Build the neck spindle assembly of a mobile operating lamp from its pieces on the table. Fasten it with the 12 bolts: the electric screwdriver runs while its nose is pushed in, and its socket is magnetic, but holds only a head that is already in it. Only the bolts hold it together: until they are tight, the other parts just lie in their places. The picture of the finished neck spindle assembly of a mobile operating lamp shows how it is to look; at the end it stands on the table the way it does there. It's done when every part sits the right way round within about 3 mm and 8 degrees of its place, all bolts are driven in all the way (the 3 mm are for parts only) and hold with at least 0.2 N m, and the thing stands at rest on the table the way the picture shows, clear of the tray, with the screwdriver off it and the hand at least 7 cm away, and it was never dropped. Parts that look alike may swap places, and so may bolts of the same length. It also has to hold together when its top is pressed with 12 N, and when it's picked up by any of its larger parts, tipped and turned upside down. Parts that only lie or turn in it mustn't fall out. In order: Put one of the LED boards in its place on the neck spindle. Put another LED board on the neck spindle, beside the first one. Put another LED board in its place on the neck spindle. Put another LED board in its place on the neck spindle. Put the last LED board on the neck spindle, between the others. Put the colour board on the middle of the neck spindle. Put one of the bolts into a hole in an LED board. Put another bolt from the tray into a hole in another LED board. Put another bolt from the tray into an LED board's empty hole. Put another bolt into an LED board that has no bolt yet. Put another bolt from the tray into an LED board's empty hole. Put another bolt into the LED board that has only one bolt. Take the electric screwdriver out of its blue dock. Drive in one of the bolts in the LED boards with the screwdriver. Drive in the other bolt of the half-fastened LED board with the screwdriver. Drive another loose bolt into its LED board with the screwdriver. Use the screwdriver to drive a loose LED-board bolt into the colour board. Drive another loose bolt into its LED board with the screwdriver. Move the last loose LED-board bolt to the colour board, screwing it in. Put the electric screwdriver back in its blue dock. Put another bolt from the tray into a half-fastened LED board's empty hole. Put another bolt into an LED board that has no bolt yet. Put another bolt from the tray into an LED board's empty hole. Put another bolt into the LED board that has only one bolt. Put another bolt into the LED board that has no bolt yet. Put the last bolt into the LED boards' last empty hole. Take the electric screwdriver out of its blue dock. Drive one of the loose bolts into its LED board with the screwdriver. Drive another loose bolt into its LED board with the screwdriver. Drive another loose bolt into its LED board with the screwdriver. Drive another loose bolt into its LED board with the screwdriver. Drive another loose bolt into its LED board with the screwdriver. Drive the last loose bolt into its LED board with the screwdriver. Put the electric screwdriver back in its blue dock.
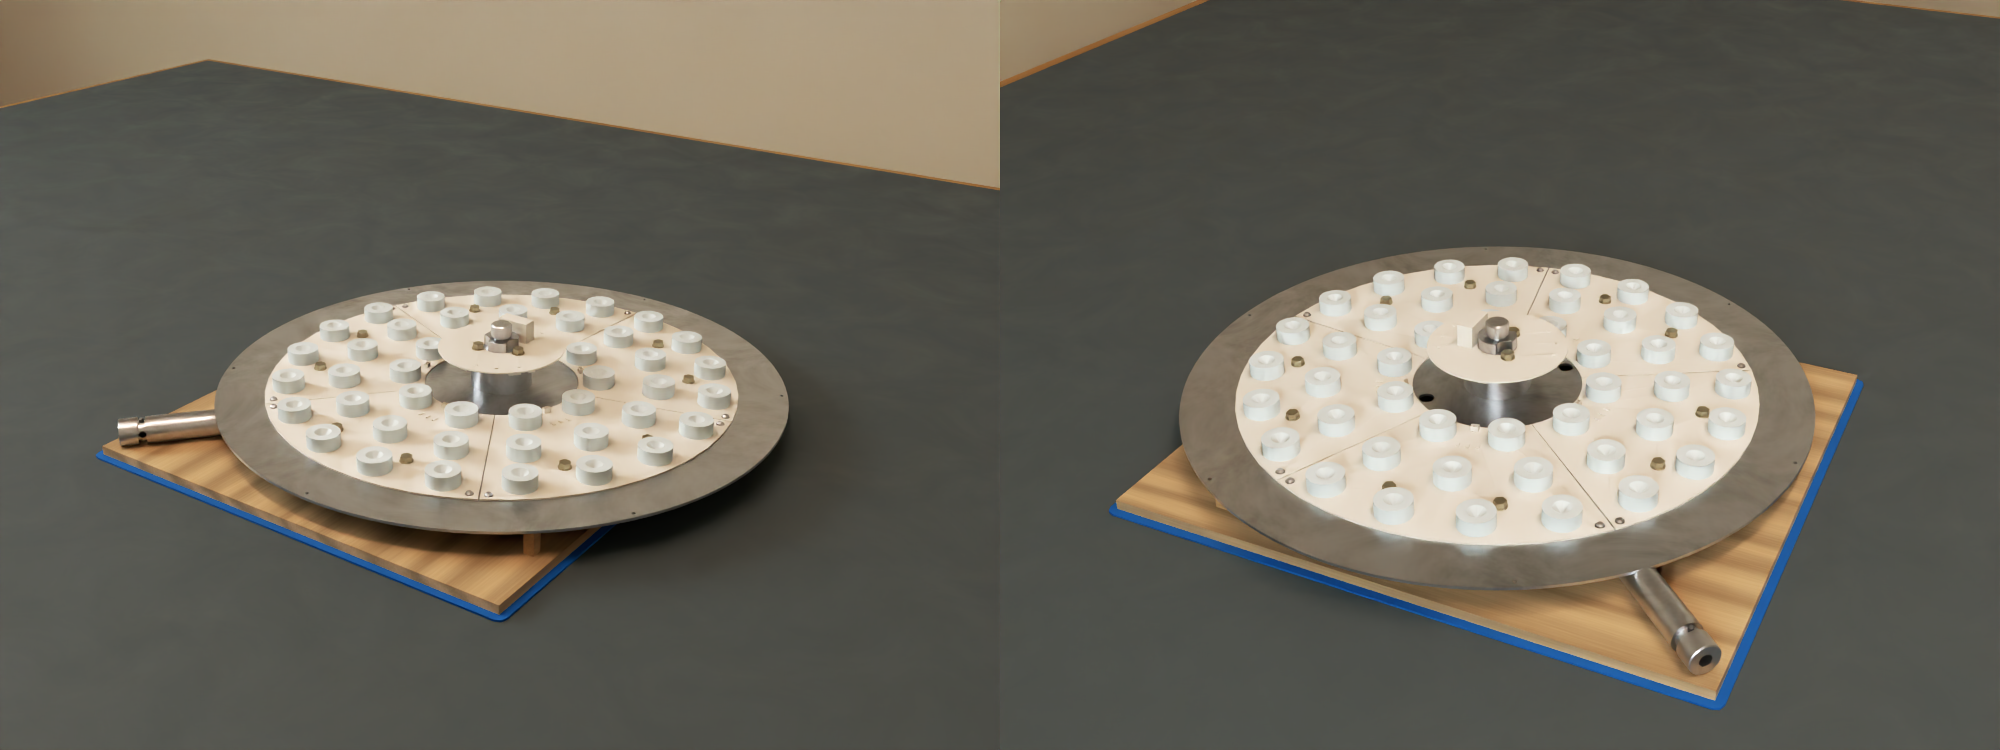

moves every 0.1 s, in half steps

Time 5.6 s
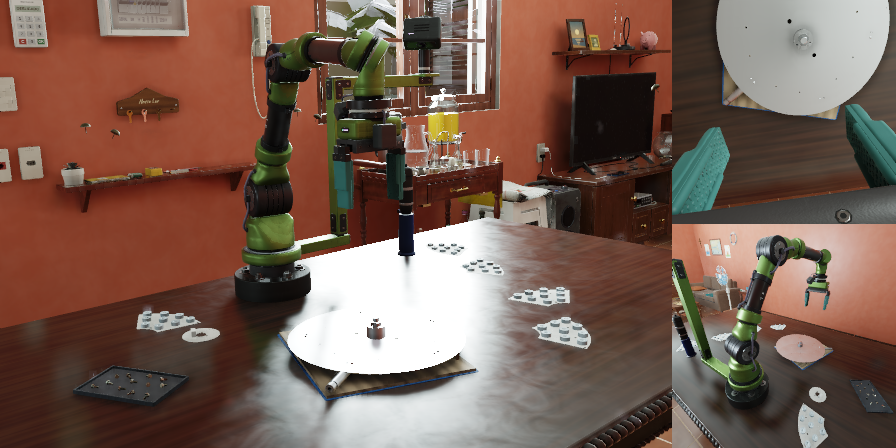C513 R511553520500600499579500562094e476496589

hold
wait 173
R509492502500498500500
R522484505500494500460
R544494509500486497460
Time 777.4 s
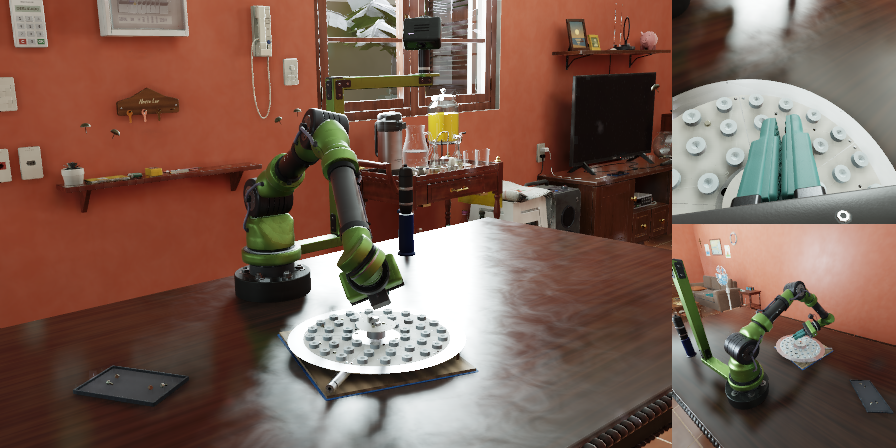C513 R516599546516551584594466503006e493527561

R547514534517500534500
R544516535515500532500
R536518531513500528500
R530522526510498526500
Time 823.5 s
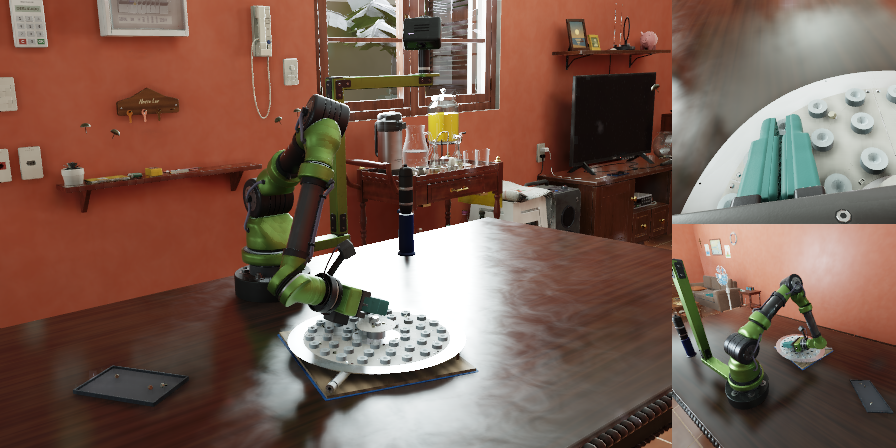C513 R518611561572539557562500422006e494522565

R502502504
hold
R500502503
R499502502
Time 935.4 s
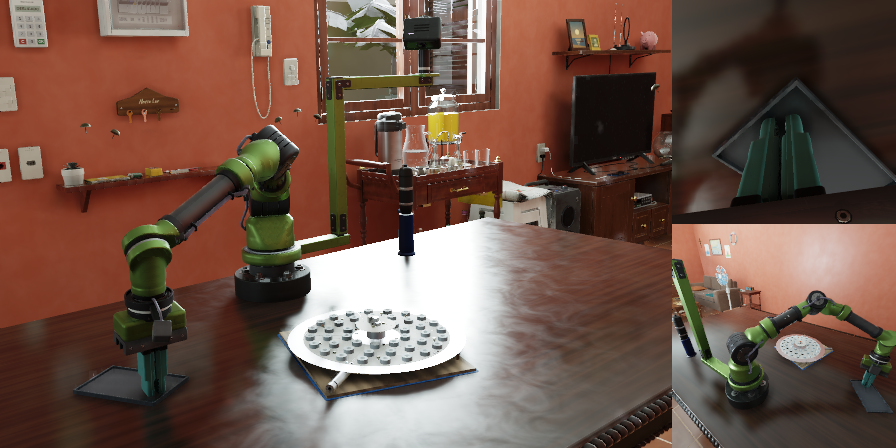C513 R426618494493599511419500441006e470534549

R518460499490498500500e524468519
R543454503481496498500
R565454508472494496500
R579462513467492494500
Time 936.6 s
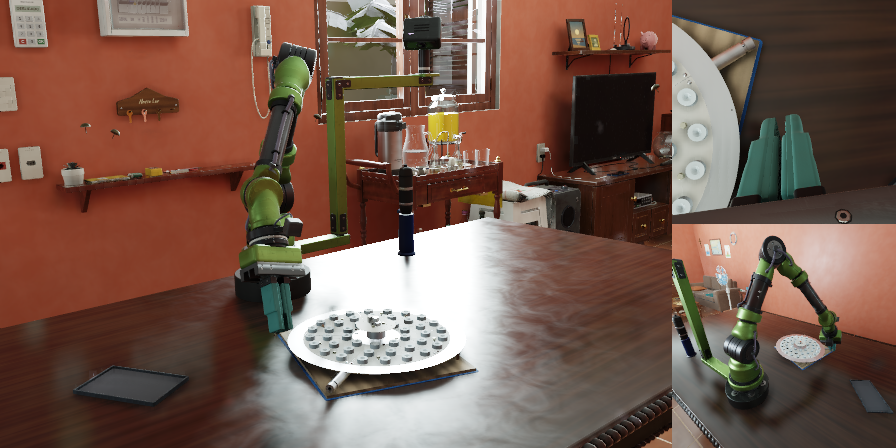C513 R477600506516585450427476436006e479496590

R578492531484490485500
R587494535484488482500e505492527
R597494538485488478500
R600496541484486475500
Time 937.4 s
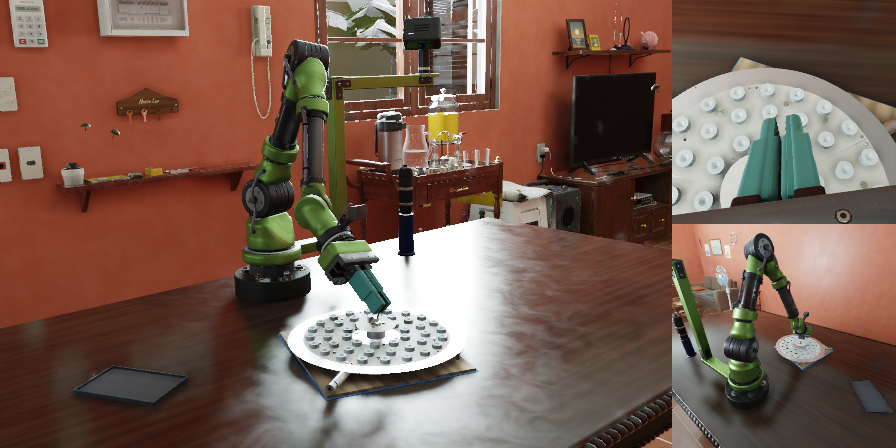C513 R516598523550563441433484427006e486496597

R588514549495480468500
R579520545496482469500
R566526539498484473500
R546528529499488479500
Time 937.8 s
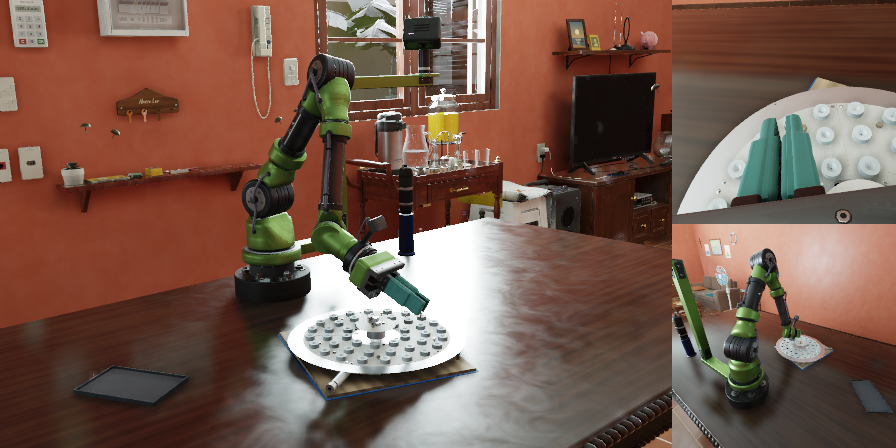C513 R536603535573545448443497418006e498504591

R528526517500494487500
R514518508
R506506502500498497500
hold
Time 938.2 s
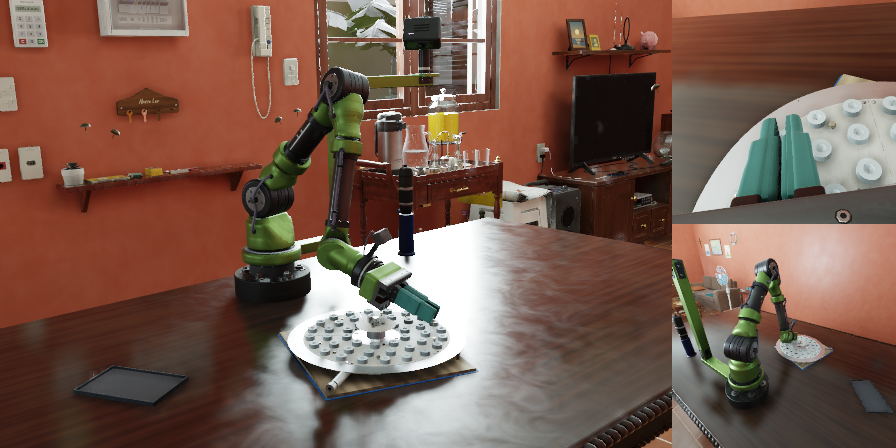C513 R540607537577540450445500416006e503510587

hold
hold
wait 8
R497504500
R494506501
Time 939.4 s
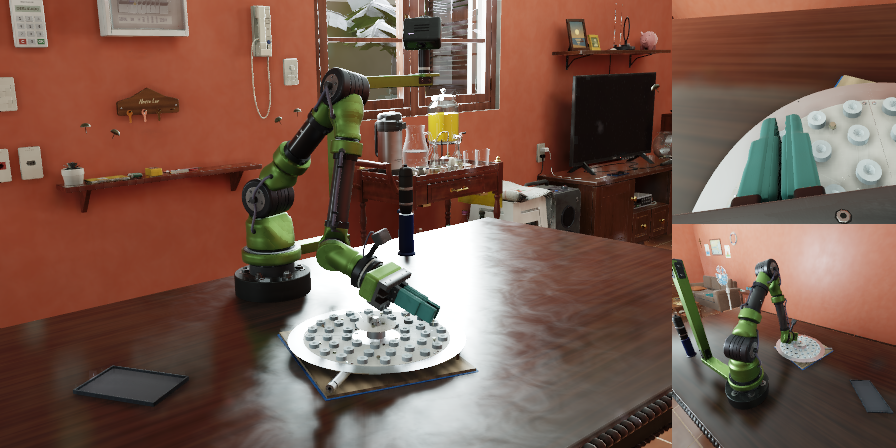C513 R539607537577540450446500416006e503510587

R495506503
R498508503
R499508502
R500506500
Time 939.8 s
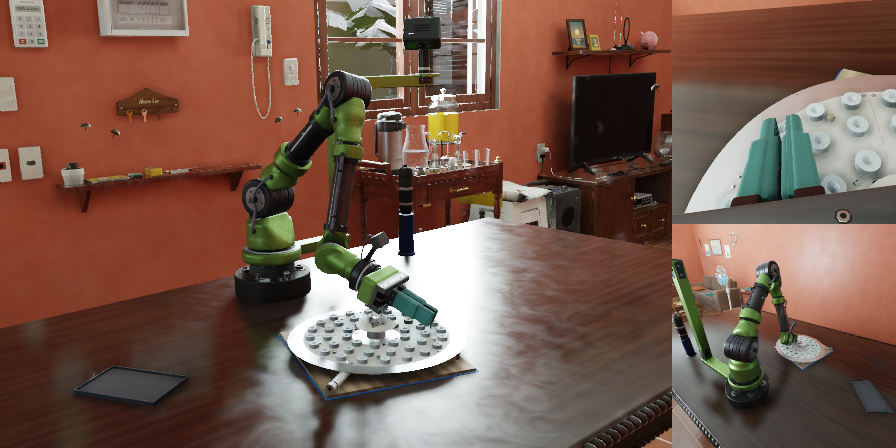C513 R539609538577540450446500416006e504511586

R500504500
R500504500
R500504500
R500504500
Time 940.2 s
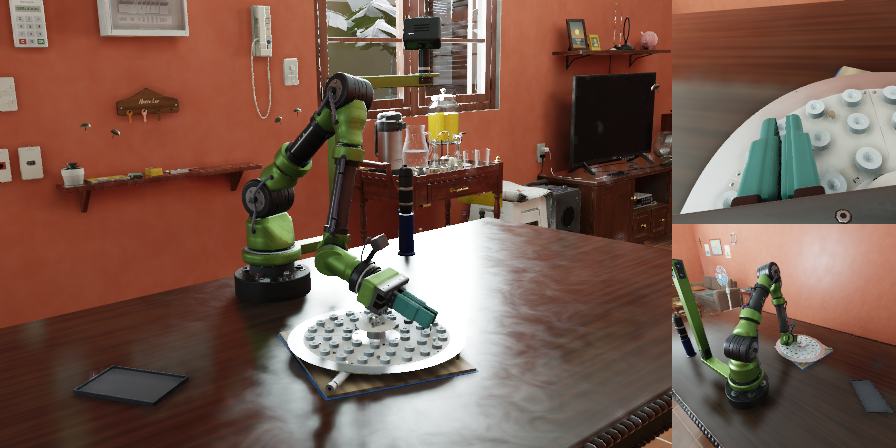C513 R539610538577540450446500416006e505512585

hold
hold
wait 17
R502502501
hold
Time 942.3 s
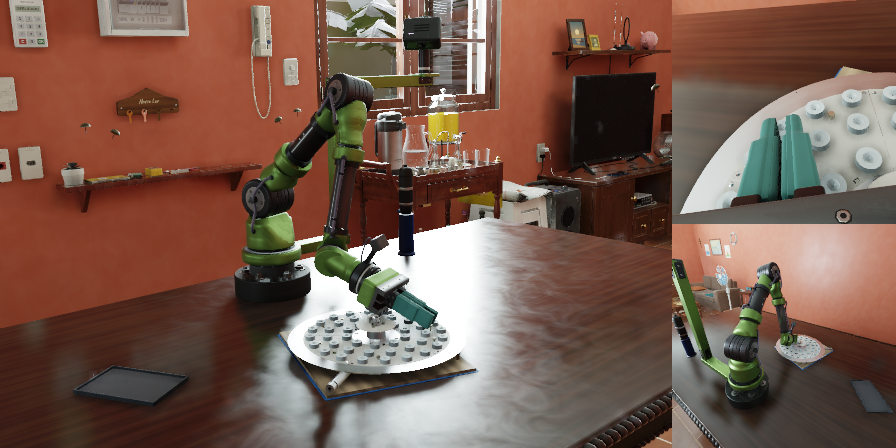C513 R539610538577539450446500416006e505512585

R503502500
R506502499
hold
hold
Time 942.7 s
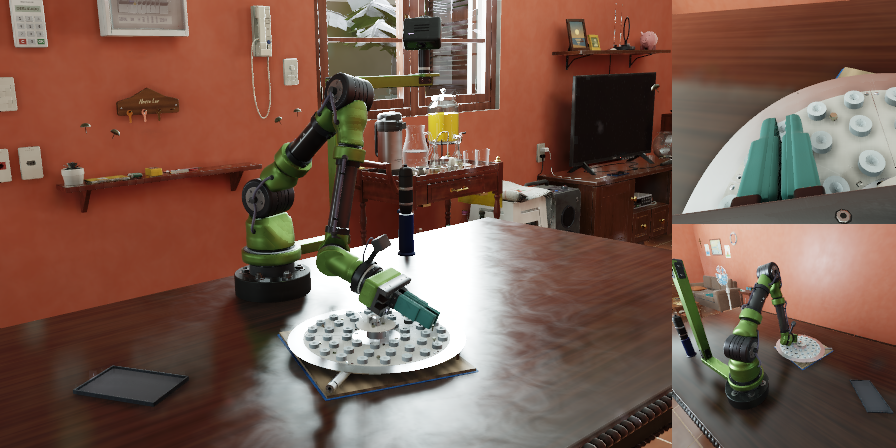C513 R539610538577540450446500416006e505512585

hold
R498500499
hold
R499502502
hold
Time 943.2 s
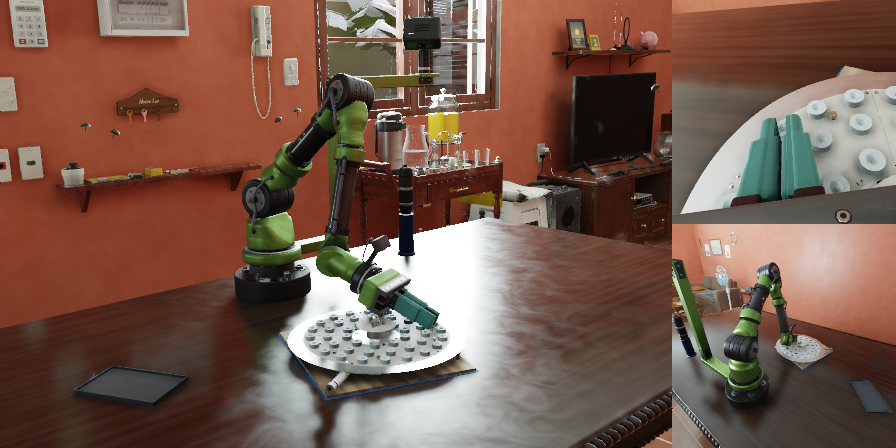C513 R539610538577540450446500416006e505512585

hold
hold
hold
hold
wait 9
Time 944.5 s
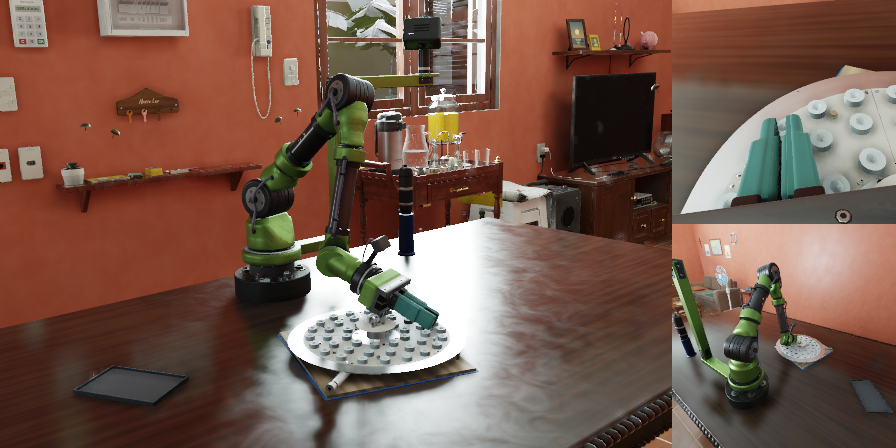C513 R539610538577540450446500416006e505513585

hold
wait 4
R502502501
hold
hold
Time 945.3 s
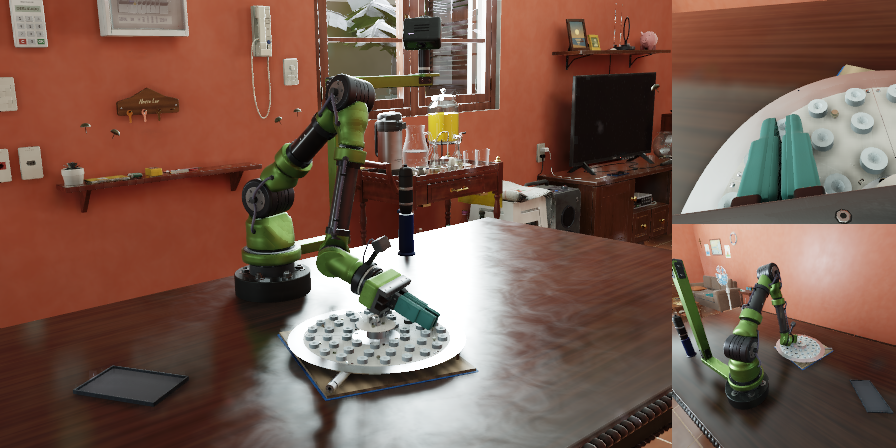C513 R539611538577540450446500416006e506513585

hold
R500502500
hold
R501502498
hold
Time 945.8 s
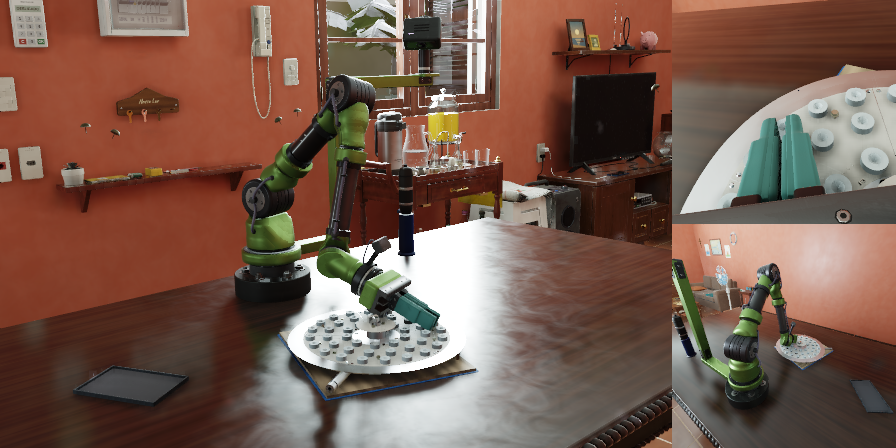C513 R540611538577540450446500416006e506513585

R500502503
hold
R499502502
R497502500
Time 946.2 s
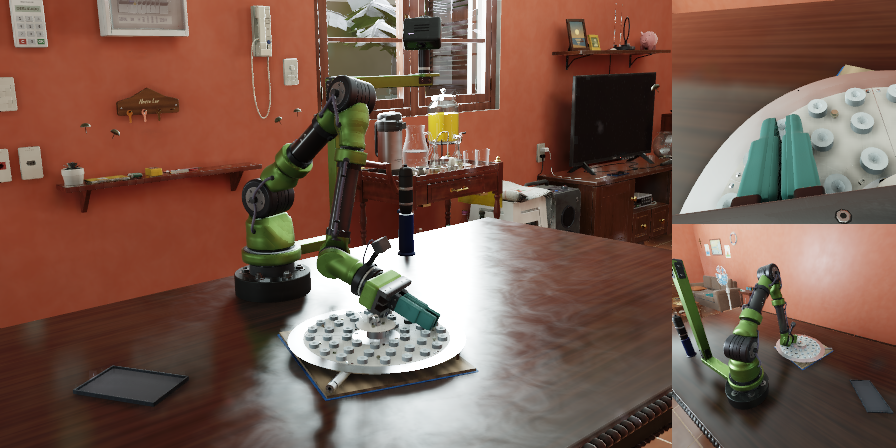C513 R540611538577539450446500416006e506513585

R500504500502500501500
R501504498
R502504501
R500504503
R498504503
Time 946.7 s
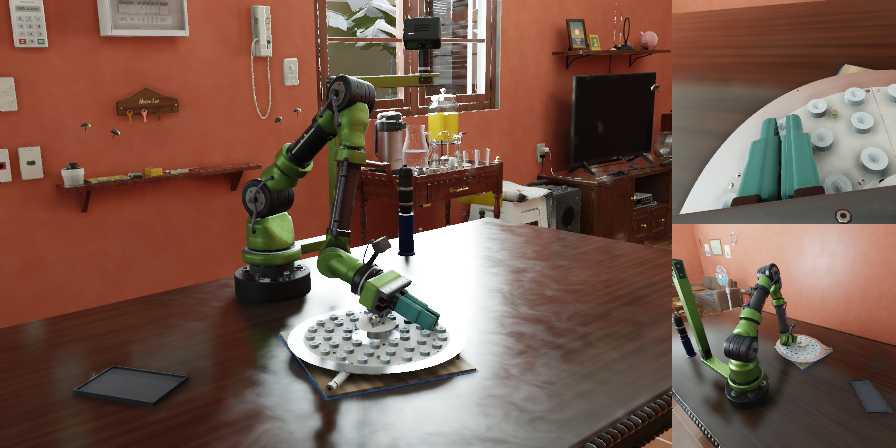C513 R540611538577540450445500416006e506513585

R496504502
hold
R497504500
hold
hold
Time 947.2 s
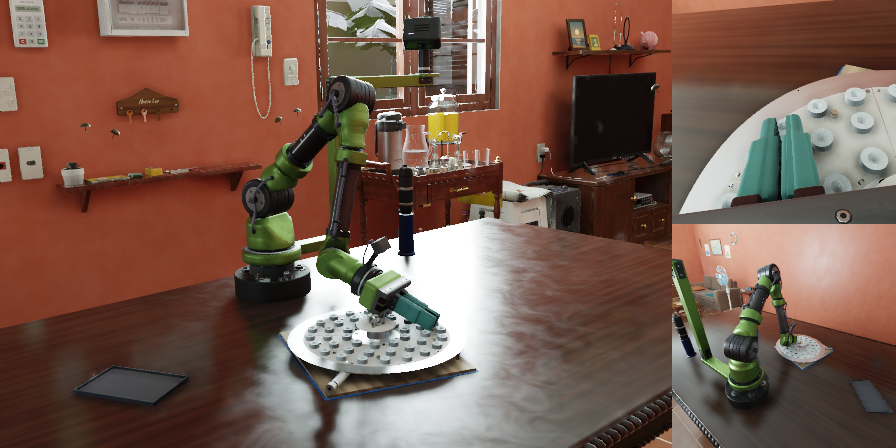C513 R540611538577539450446500416006e506513585

hold
hold
hold
hold
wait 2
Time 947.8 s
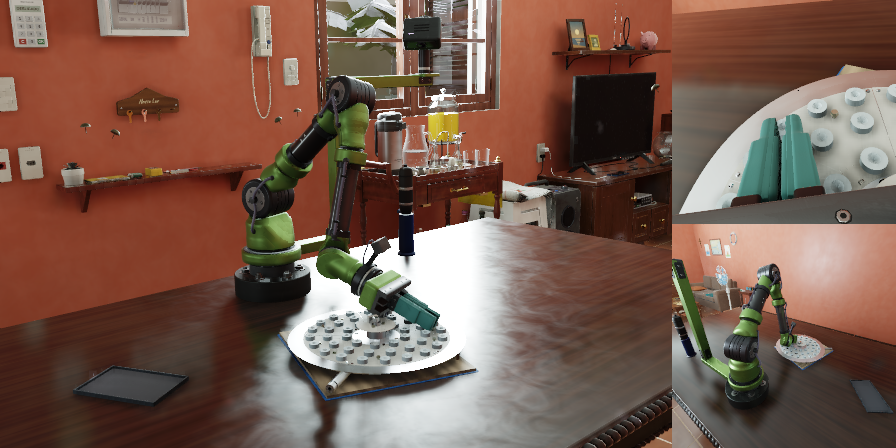C513 R540611538577539450446500416006e506513585

hold
hold
hold
hold
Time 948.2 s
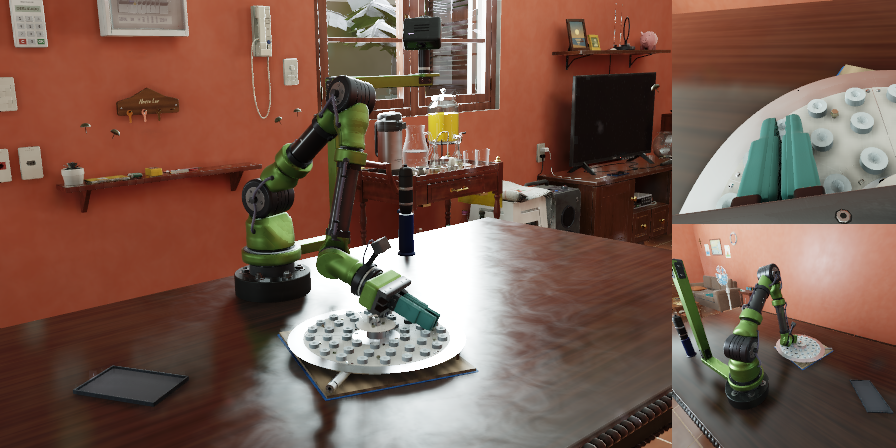C513 R540611538577539450446500416006e506513585

hold
hold
hold
hold
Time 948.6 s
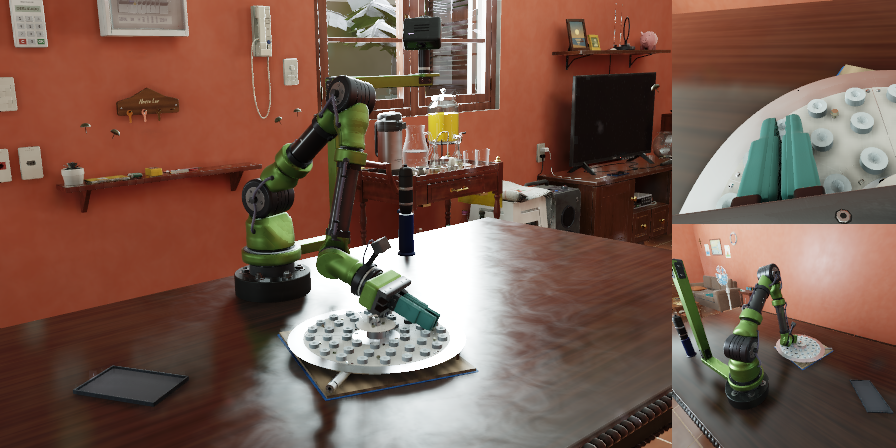C513 R540611538577539450446500416006e506513585

hold
hold
R497502500500500503514
R497502500500500503506
hold
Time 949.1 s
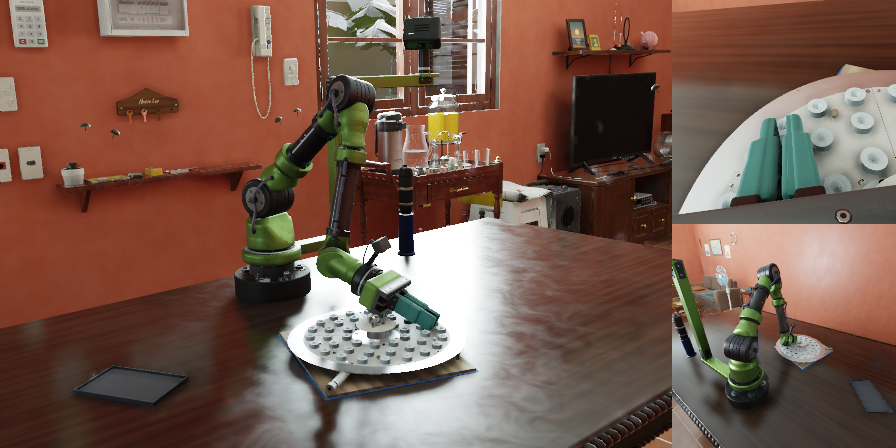C513 R539611538577540450446500416014e506513585

hold
hold
hold
hold
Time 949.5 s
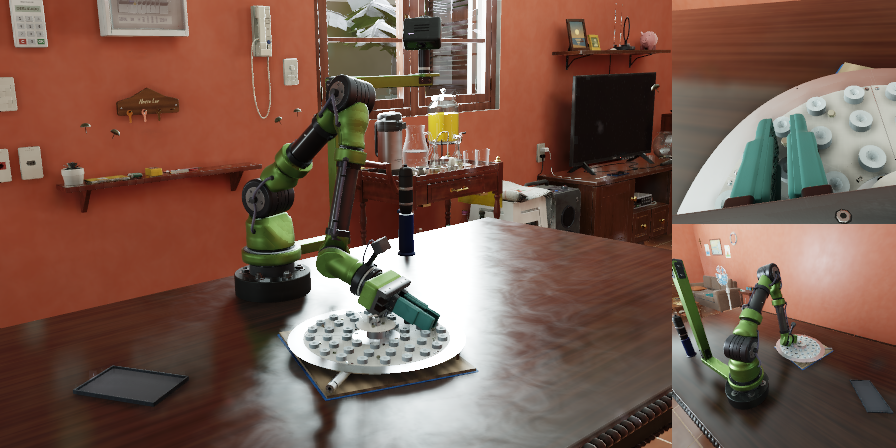C513 R539611538577540450446500416012e506513585

R500500500
R500498500
R500496500
R500494500
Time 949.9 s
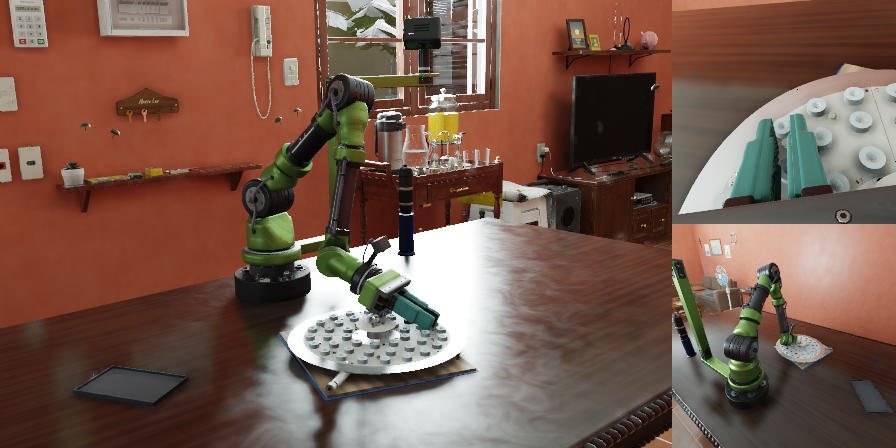C513 R539611538577540450446500416012e506513585

R499492502
R498490503500500500512
R496490505
R496490505
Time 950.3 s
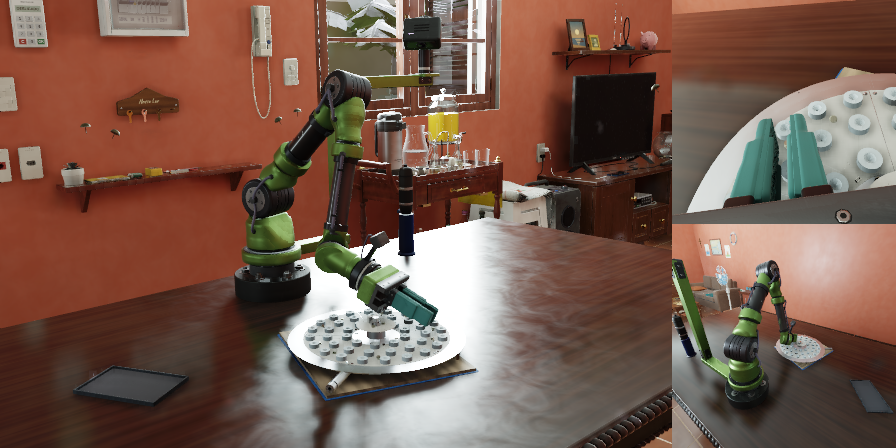C513 R538608539577540450445500416012e504511586

R496490502
R497492500
R497492500
hold
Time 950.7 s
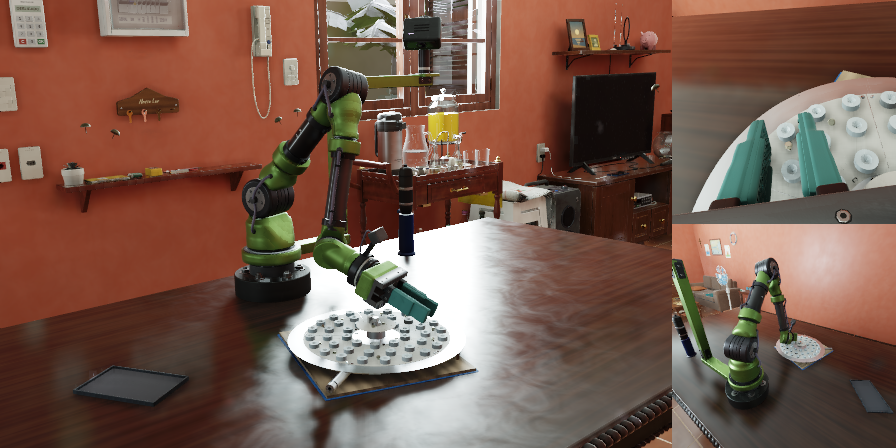C513 R538607539577540450446500416024e503509587

hold
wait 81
R499496502
R502484507502496501500
R506472515503490502540
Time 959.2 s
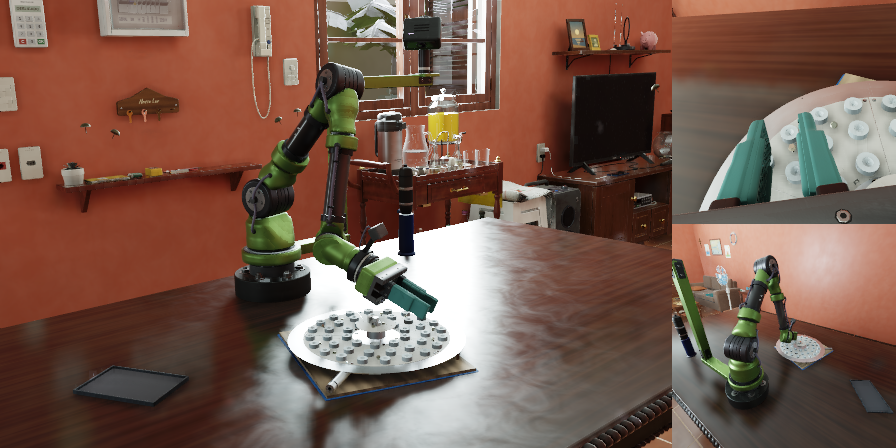C513 R538604540578541452447500415024e501507588

R511464529506482502500
R515462542508474503500
R518462555506468505500
R518464565506464505500
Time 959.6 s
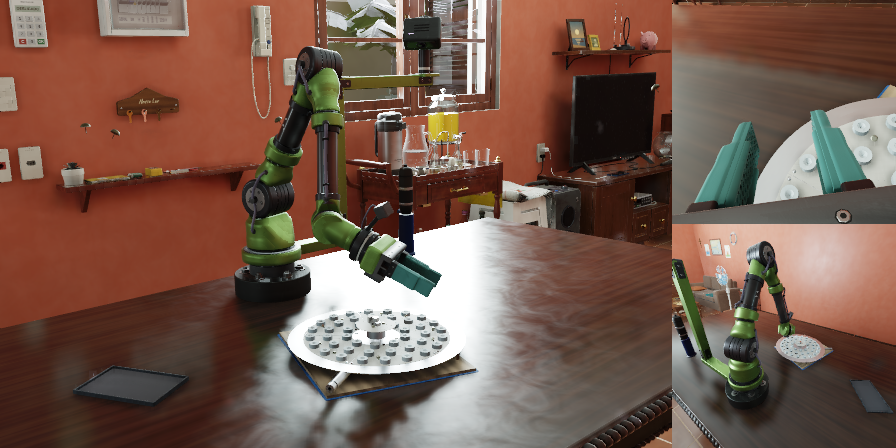C513 R542596550584545471466503406051e491499595

R522468569506462505500
R524468570506462502500
R522470573503462500500
R517472575500462500500
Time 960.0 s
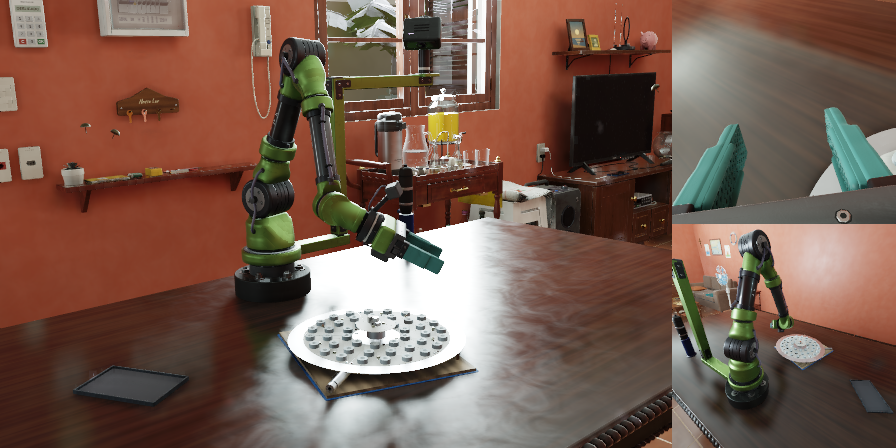C513 R546589566588547497494505400064e483494601

R515472578498462499500
R515472581500462497500
R517472582498462496500
R517472579495462496500
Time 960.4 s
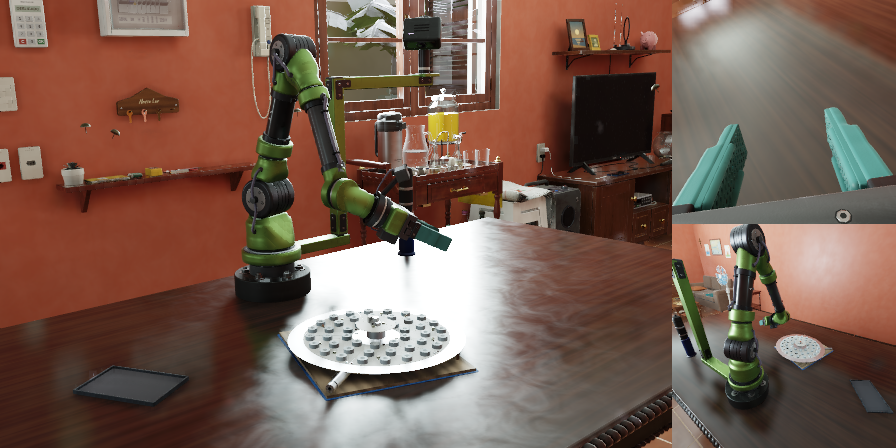C513 R550583583586546521522503403064e478491605

R515472581495462496500
R513474584494462495500
R513478584491464495500
R514480582491464495500
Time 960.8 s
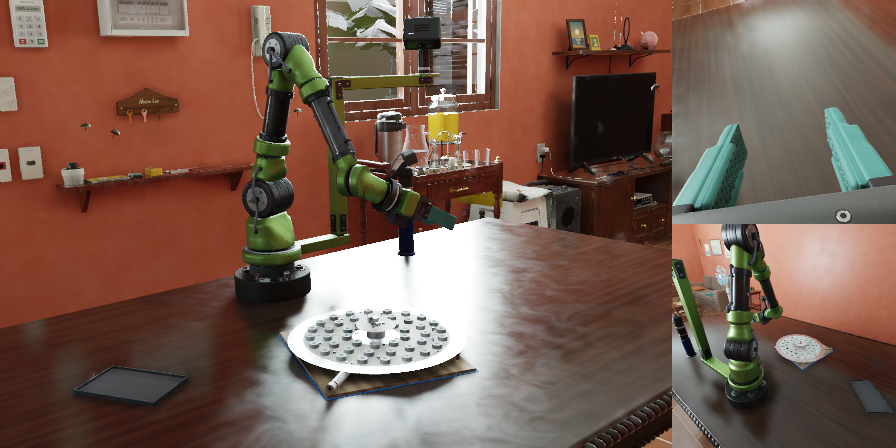C513 R553578602579546542548496413064e474490610

R508480580490464497500
R503480581490464497500
R501480582490464497500
R503480581490464497500
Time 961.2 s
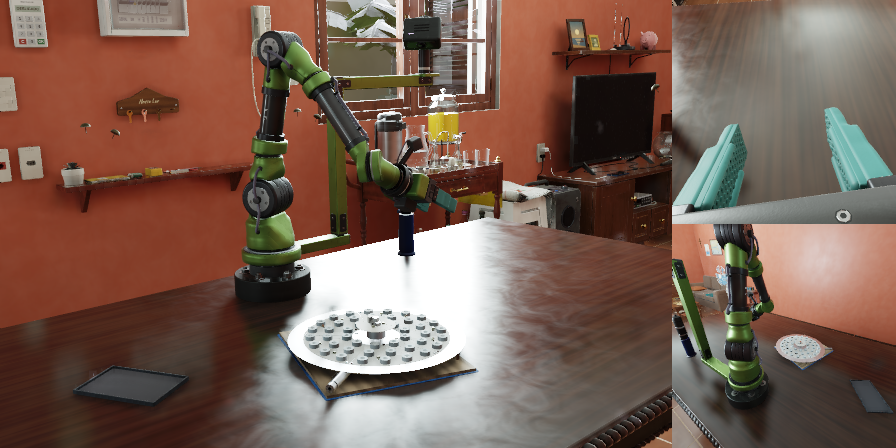C513 R554573620566548558570489429064e471489614

R501484580488464499500
R499486578487464500500
R501484577489464501500
R500484574492464501500
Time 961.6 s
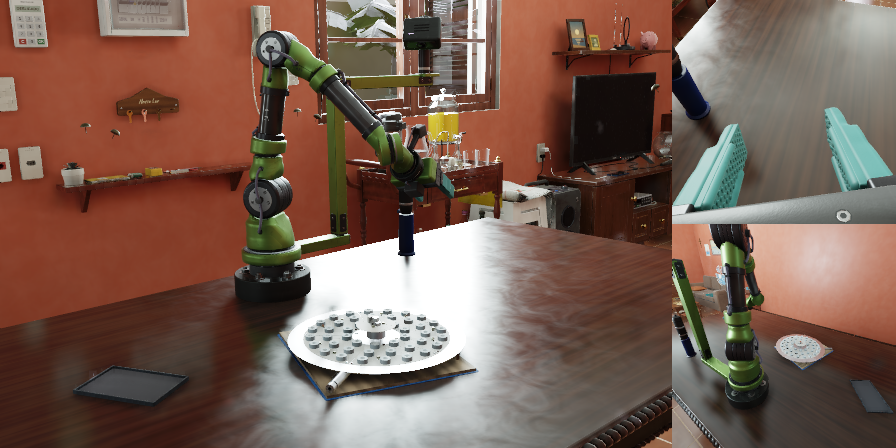C513 R554570637548554569586483452064e470489616

R496488570490462503500
R491490567490464503500
R488490564492464504500
R488488564493464505500
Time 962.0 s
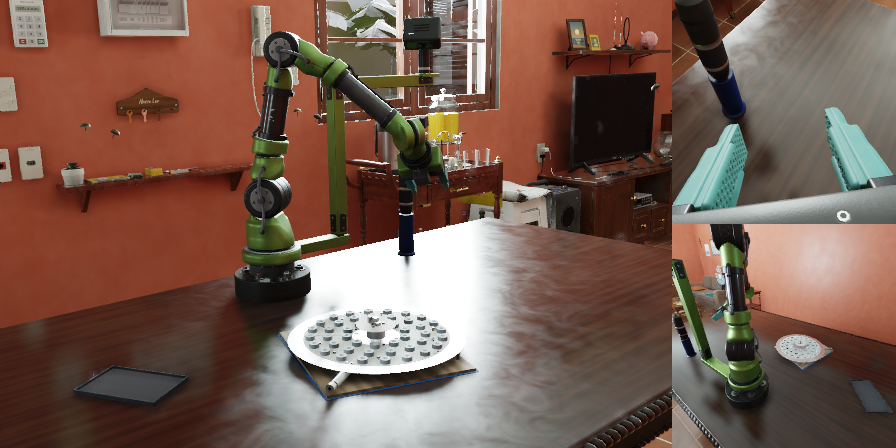C513 R552568652526560576596483480064e473489617

R489492563494464508500
R489496560494464508500
R487498559497464508500
R487498559498464509500
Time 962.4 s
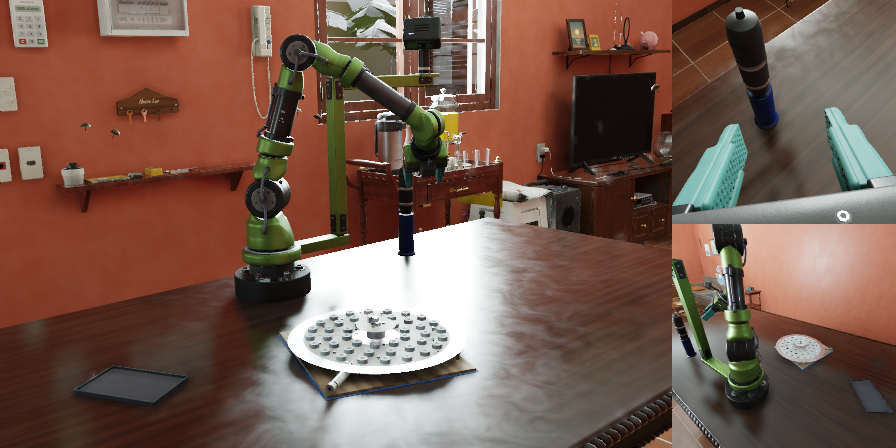C513 R550567663505564577599488504064e480491618

R488500557500464510500
R488502554501466511500e552518515
R490506545501470511500
R494510536500474510500
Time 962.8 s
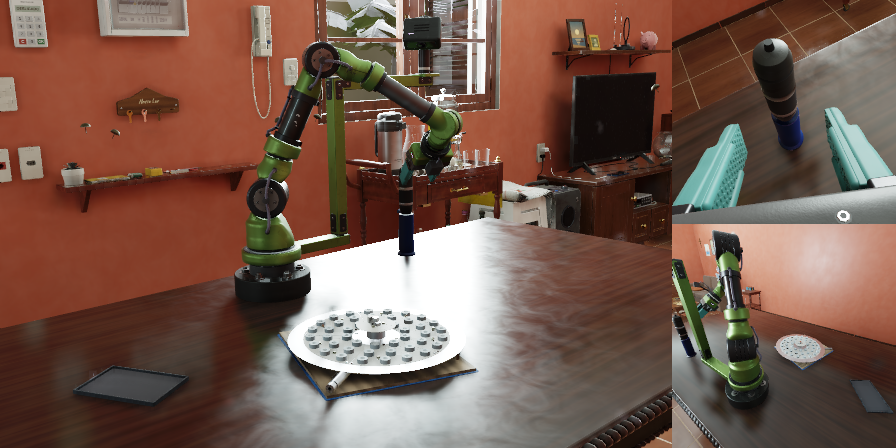C513 R547568676477563574595497532064e491494621

R496514525502482507500
R496518518502488504500
R498512509
hold
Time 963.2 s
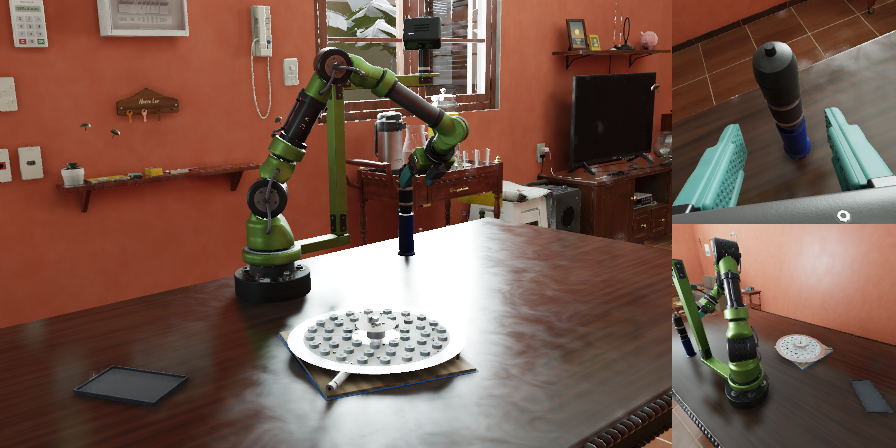C513 R546570679470562573592500539064e498498622

hold
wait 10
R499502502
R498506506
R494512513502498501500
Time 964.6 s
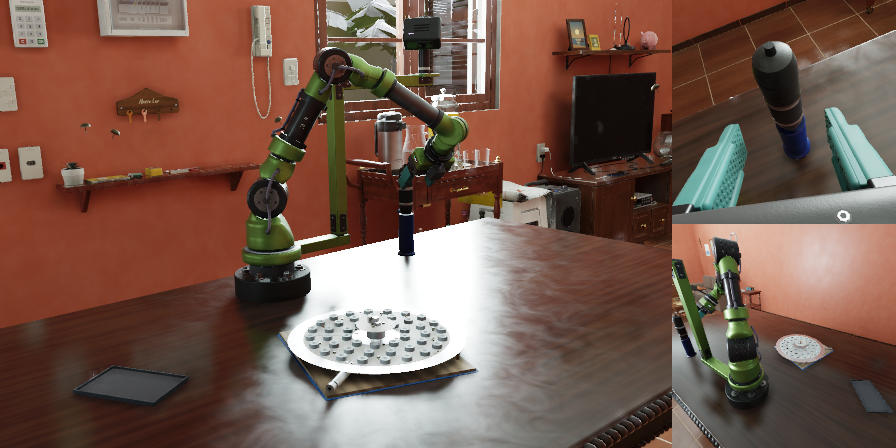C513 R546571680470562573592499539064e498497622

R490520523
R488526529e511506499
R488528531
R491526531e512508497
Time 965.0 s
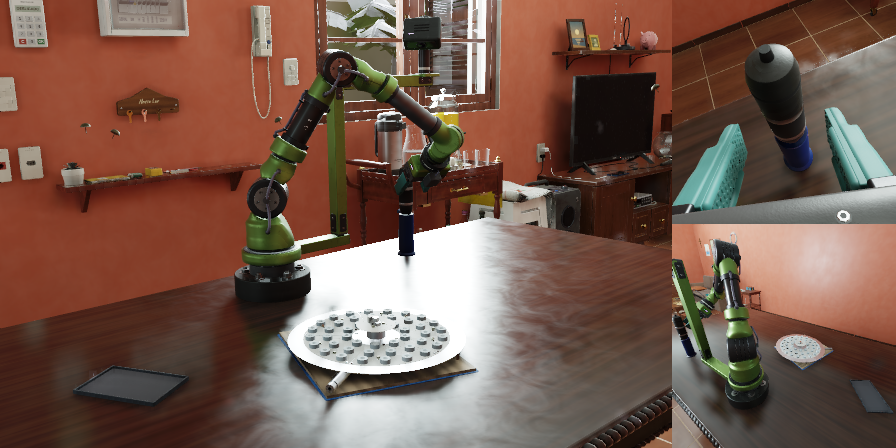C513 R544576685469561573592500539064e500499622

R489522530
R493518525
R492512519
R494508511
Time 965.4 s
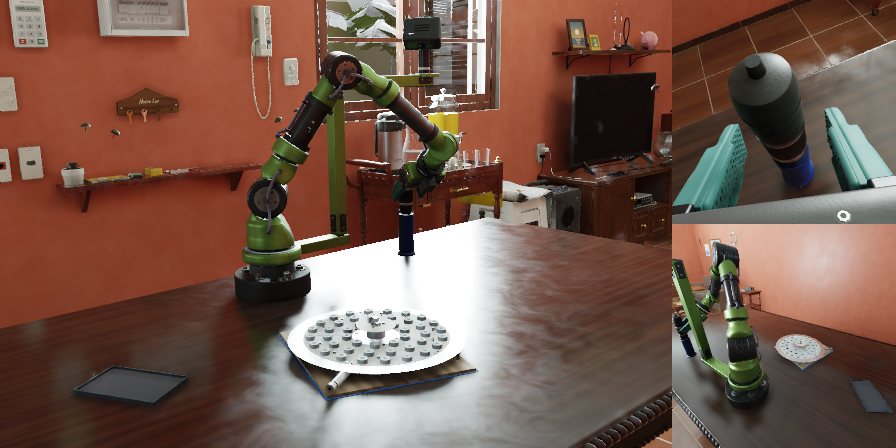C513 R542580691469561573592500540064e502500623

R495506506
R496504505
R499502502
hold
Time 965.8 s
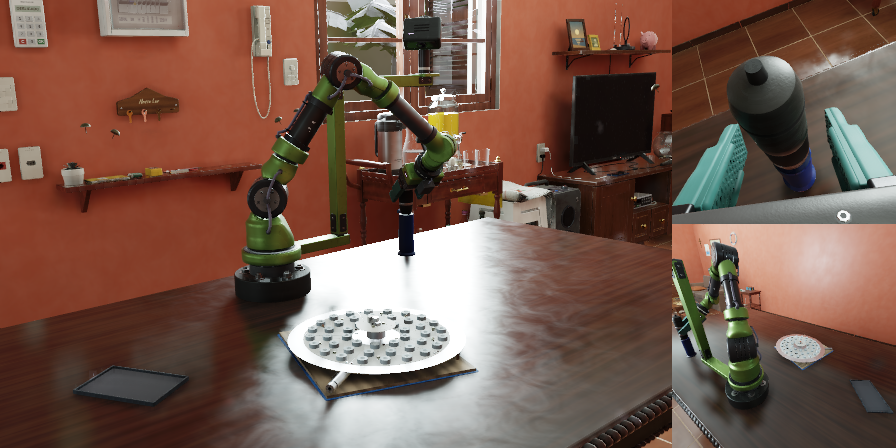C513 R541581692469561573592500540064e502500623

R500500500500500500460
R500500500500500500460
R500500500500500500460
R500500500500500500460
